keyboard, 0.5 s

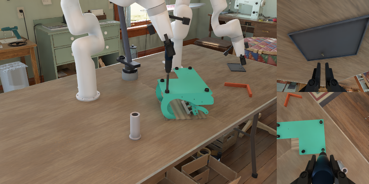R 126 290 1006, 35 94 1, 2 0 -100, 34. L 703 559 1645, 36 93 -12, 32 0 95, 11. Camera 616, 0 43 90, 100 0 0

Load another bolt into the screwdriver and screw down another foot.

R> x14
